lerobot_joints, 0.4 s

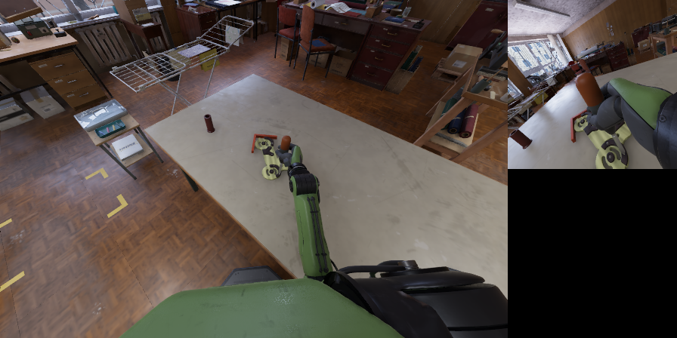R joints 1 3 114 -45 70, 581 -147 926, 68 54 -49, 66 -75 10, 2, tips 15 45 122, 23 64 124, 6 61 124, -10 44 57. Torso joints 701. Base. Head -5 54. Camera 124 -7 1446, 59 -5 -81, -9 -100 0
{"j1.pos": 1.0, "j2.pos": 2.5, "j3.pos": 114.4, "j4.pos": -44.8, "j5.pos": 69.6, "grip.pos": 3, "thumb_x.pos": 15.2, "thumb_y.pos": 45.2, "thumb_z.pos": 122.2, "index_x.pos": 23.4, "index_y.pos": 64.0, "index_z.pos": 123.8, "middle_x.pos": 6.0, "middle_y.pos": 61.3, "middle_z.pos": 123.7, "ring_x.pos": -9.8, "ring_y.pos": 43.6, "ring_z.pos": 56.7, "t1.pos": 700.6, "forward.pos": 0.0, "left.pos": 0.0, "turn_left.pos": 0.0, "pan.pos": -4.9, "tilt.pos": 53.9}

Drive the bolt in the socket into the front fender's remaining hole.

{"j1.pos": 0.8, "j2.pos": 2.6, "j3.pos": 114.0, "j4.pos": -44.3, "j5.pos": 69.5, "grip.pos": 0, "thumb_x.pos": 17.0, "thumb_y.pos": 65.2, "thumb_z.pos": 113.0, "index_x.pos": 23.2, "index_y.pos": 57.8, "index_z.pos": 122.3, "middle_x.pos": 5.3, "middle_y.pos": 49.4, "middle_z.pos": 117.7, "ring_x.pos": -9.9, "ring_y.pos": 43.0, "ring_z.pos": 57.0, "t1.pos": 700.7, "forward.pos": 0.0, "left.pos": 0.0, "turn_left.pos": 0.0, "pan.pos": -5.0, "tilt.pos": 53.9}
